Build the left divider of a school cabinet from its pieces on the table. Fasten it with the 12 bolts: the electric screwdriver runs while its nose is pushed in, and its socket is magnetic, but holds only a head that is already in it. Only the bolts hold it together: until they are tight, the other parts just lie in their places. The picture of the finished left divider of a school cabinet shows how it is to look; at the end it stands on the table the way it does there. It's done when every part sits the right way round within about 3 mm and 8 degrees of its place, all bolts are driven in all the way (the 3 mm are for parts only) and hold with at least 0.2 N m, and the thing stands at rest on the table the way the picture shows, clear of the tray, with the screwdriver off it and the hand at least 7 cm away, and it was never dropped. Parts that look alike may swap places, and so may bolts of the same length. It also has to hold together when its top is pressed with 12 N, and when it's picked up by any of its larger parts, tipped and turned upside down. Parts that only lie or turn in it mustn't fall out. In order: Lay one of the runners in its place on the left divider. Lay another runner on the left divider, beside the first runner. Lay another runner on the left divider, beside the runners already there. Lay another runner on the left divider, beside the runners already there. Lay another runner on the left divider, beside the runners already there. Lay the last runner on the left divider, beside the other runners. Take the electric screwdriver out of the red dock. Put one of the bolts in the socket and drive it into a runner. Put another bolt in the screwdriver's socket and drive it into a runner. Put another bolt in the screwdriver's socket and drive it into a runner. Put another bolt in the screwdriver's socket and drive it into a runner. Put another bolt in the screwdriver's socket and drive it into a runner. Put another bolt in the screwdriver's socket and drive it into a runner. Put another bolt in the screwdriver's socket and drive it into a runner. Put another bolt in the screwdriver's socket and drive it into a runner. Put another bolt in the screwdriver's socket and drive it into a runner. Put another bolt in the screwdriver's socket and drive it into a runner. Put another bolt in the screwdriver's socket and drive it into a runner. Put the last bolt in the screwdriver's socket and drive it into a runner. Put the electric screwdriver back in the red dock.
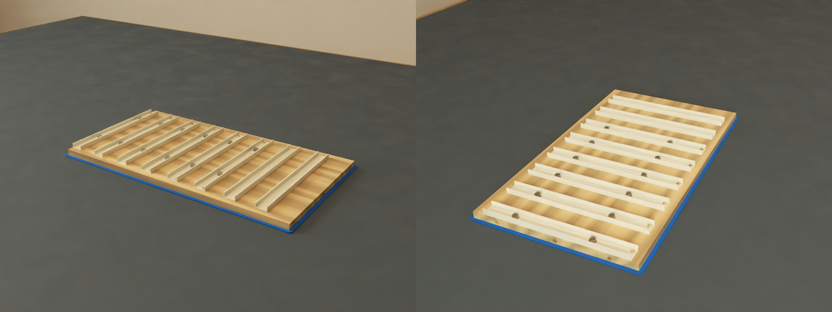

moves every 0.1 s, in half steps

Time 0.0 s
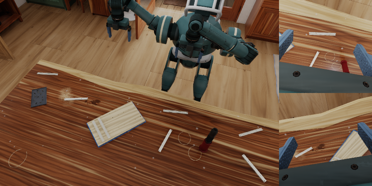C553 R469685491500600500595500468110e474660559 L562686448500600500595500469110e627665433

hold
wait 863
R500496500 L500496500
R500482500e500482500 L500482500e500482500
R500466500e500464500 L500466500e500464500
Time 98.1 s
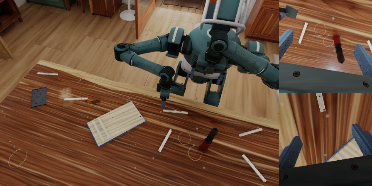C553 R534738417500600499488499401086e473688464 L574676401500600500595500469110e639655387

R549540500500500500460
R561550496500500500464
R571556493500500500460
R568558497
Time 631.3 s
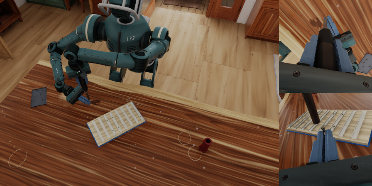C553 R422748419586517453452500412002e354725515 L423704420500600499407500464028e497663419

hold
hold
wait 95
L499500498
L497502495
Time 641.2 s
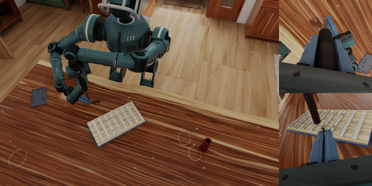C553 R422748419586517453452500412002e354725515 L422704419500600499407500463028e497663419

L498504492
L499506494
R500498500 L499506494
L500506496
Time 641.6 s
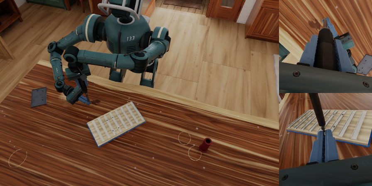C553 R422748419586517453452500412002e354725515 L422706418500600499407500464028e496664419

L500506500
L500506500
hold
hold
L500500500
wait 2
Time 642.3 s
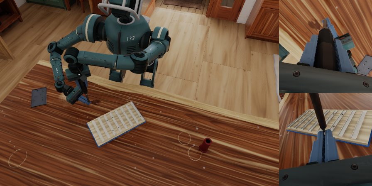C553 R422748419586518453452500412002e354725515 L422707418500600500407500464028e496665418

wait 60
L501500502
L502502504
L503502505
hold
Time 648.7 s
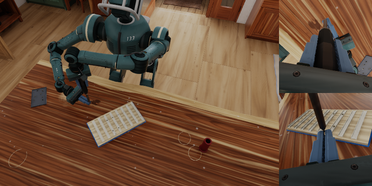C553 R422748419586518453452500412002e354725515 L422707418500600499407500463028e497664418

hold
L498498501503504501500
L498500501503520501500
L497502499502540499500
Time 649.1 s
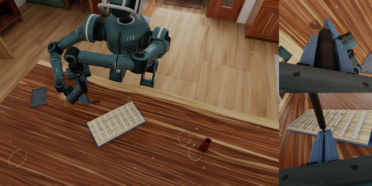C553 R422748419586517453452500412002e354725515 L422707418500600499405500469028e497665418

L498502501500560500500
L498502501501574502500
L498500501501582502500
L496500502502586499500
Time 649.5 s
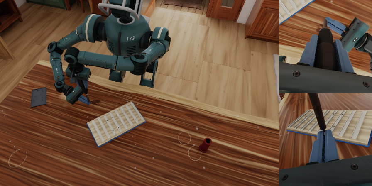C553 R422748419586517453452500412002e354725515 L422707418500600499402500522028e496666418

L496500502502586499500
R500500500 L499500503501586502500
L499498503501588502500
L499498503503586501500
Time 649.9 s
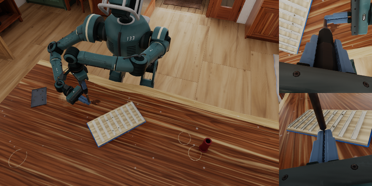C553 R422748419586517453452500412001e354725515 L422708419500600499436501577028e495668418

L497498504502582499500
L498500505502570499500
L500498504503540501500
hold
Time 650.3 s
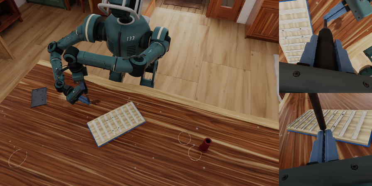C553 R422748419587517453452500412002e354725515 L421708420500600499480501598028e495669418

hold
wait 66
R502500499500500500514
R502500499500500500506
L501496502
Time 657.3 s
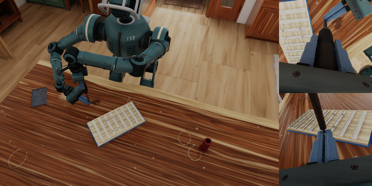C553 R422748419587517453452500412002e354725515 L421708419500600499479501598028e495669418

L506484499
L519476497500500500500e520476499
L551492490e552476482
L577514483500500500500
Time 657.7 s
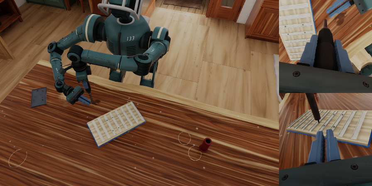C553 R422748419587517453452500412005e354725515 L426705419500600499480501598028e500666416

L591528476
R500502500 L595536474
L595538476
L595538478
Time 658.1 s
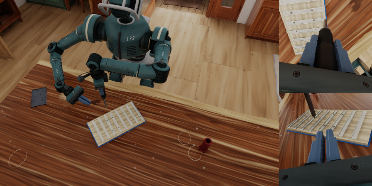C553 R422748419587517453452500412005e354725515 L449714413499600499480501598028e521670409

L589538481
L579540484
L554536491502500499500
L526528498
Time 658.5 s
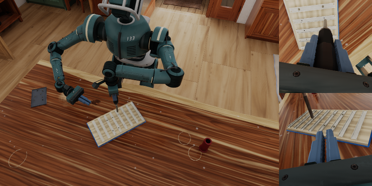C553 R422748418587517453452500412005e354725515 L464722411499600500480500598028e538676407

L507514501
hold
hold
hold
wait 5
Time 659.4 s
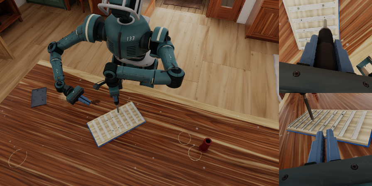C553 R422748418587517453452500412005e354725515 L464723411499600500479500598028e539677407

hold
hold
hold
hold
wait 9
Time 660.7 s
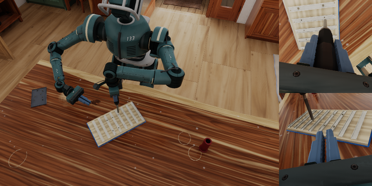C553 R422748419587517453452500412005e354725515 L464723411499600500480500598028e539677407

hold
hold
hold
hold
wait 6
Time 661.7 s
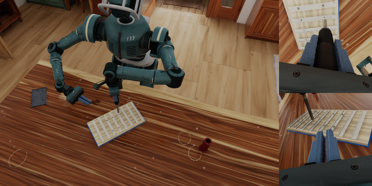C553 R422748419587517453452500412005e354725515 L464723411499600500479500598028e539677407

hold
hold
hold
hold
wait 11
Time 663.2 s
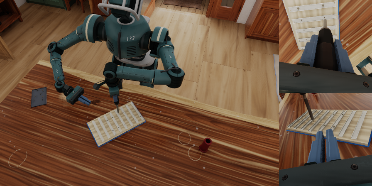C553 R422748419587517453452500412005e354725515 L464723411499600500479500598028e539677407

hold
hold
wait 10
L499500498
L497506495
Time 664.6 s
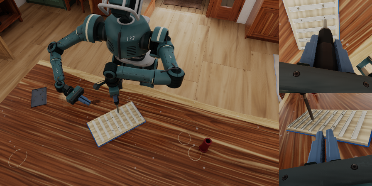C553 R422748419587517453452500412005e354725515 L464724411499600500479500598028e539677407

L496512493
L497514495
L499512498
L499510498
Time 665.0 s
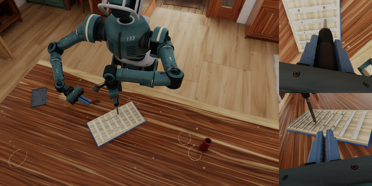C553 R422748418587517453452500412005e354725515 L463727409500600500479500598028e539679407

L499508498
L500508500
L501508502
hold
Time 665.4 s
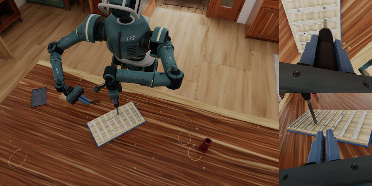C553 R422748419587517453452500412005e354725515 L463728409500600500480500598028e539680407

L500506500
hold
hold
hold
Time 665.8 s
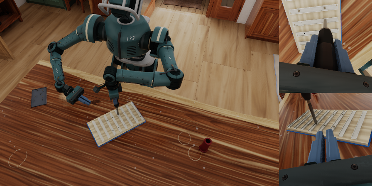C553 R422748419587517453452500412005e354725515 L463728409500600499479500598028e538680407

hold
hold
hold
hold
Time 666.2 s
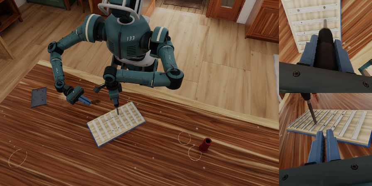C553 R422748419587517453452500412005e354725515 L464728409500600500479500598028e538680407

L500506500500500500500
hold
hold
hold
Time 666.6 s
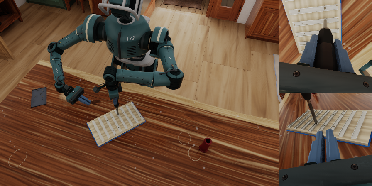C553 R422748419587517453452500412005e354725515 L463728409499600499479501598028e539680407

hold
hold
hold
hold
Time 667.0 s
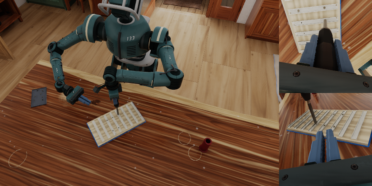C553 R422748419587517453452500412005e354725515 L463728409500600500479500598028e538680407

hold
hold
hold
hold
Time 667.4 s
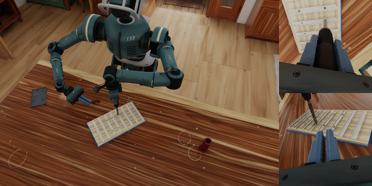C553 R422748419587517453452500412005e354725515 L463728409499600499479501598028e539680407

hold
hold
hold
hold
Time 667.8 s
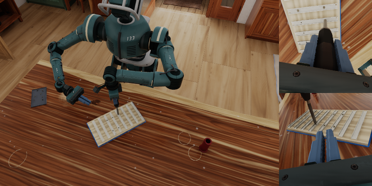C553 R422748419587517453452500412005e354725515 L463728409500600500479500598028e538680407

hold
hold
hold
hold
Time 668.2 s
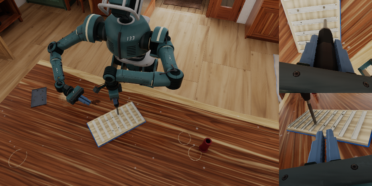C553 R422748419587517453452500412005e354725515 L463728409500600500479499598028e538680407

hold
hold
hold
hold
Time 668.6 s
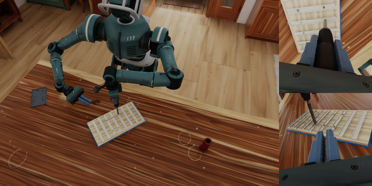C553 R422748419587517453452500412005e354725515 L463728409500600501479499598028e538680407

hold
hold
hold
hold
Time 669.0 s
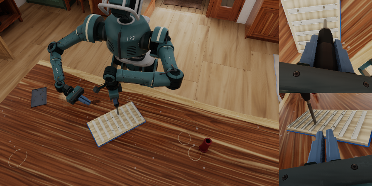C553 R422748419587517453452500412005e354725515 L463728409500600501479499598028e538680407

hold
hold
hold
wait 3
L497500499
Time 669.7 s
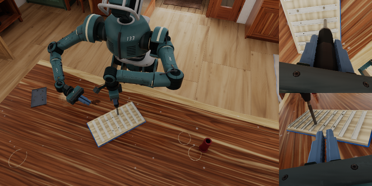C553 R422748419587517453452500412005e354725515 L463729409499600501479499598028e539680407

L496498497e494490501
L494498496
L494498496
L495500498
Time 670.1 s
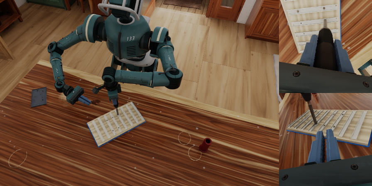C553 R422748419587517453452500412005e354725515 L463728409501600501479499598028e537679407

hold
L497500499
L501500502
L503500501
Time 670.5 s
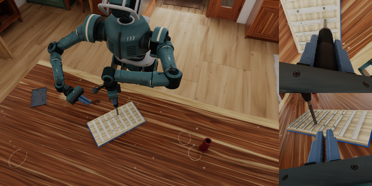C553 R422748419587517453452500412005e354725515 L462728409501600501479500598028e537679407

L503500501
hold
L499498498
hold
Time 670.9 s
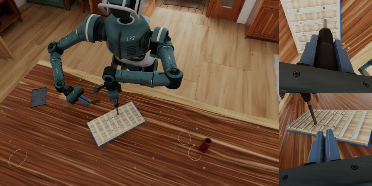C553 R422748419587517453452500412005e354725515 L463729409500600500479500598028e538679407

hold
hold
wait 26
L500502500
L500506500
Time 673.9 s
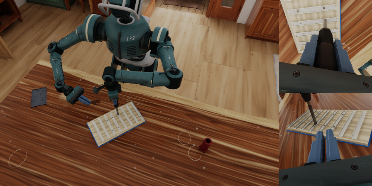C553 R422748419587517453452500412005e354725515 L463729409500600500479500598028e538679407

L501508497
R500500500500500500504 L501512497
R488500504504500500500 L501512497
R473500509511502499500 L502512499
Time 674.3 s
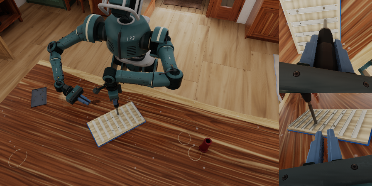C553 R421748419587518453452502412009e354725515 L463729409500600501479499598028e538680407

R457500513521504496500 L499512498
R446498514533506494500 L499512498
R442500514546510492500 L501512497
R443502516556514491500
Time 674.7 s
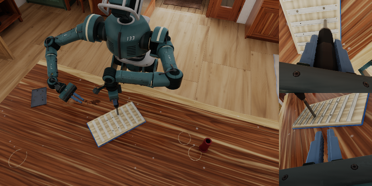C553 R409748422585527454447528420009e350717519 L463730409500600501479499598028e538680407

R446504517571522489500 L501512497
R447504518581528488500 L501514497
R447506518586536488500
R447510518588542487500 L501516497
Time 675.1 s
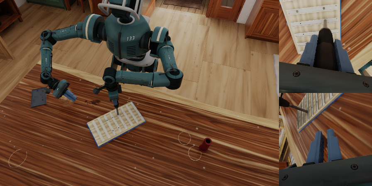C553 R399749426579545457439566456009e347707522 L463730409500600501479499598028e538680407

R445510519588550487500
R445508519587554489500 L499516498
R446506517583558491500
R443506516580562493500
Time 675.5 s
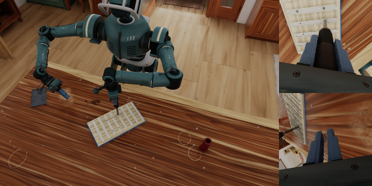C553 R386751430567565463442576529009e346700524 L463730409500600501479500598028e538680407

R441508517576568495500 L501516497
R441508517573572498503
R442508518569576498503 L502516499
R442510518564580501503e498482496
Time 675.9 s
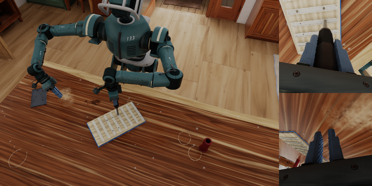C553 R373753435550582472477544587012e345697524 L463730409500600501479500598028e538680407

R442510518558582504496 L501516497
R440512519556584507500
R440514519550588510500
R440510519545590513500
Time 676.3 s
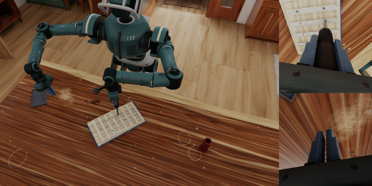C553 R359755440528595484544503590005e345694523 L463730409500600501479499598028e538680407

R440510519539590514500
R440512519532588515500
R440512519526580516500
R442510518522568516500
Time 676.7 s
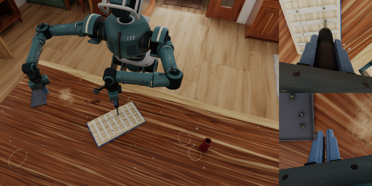C553 R346757445509599494589495546005e345694522 L463730409500600501479499598028e538680407

R445512519516556514500
R447516518511544512500
R448520518505530509500
R454524515503518505500
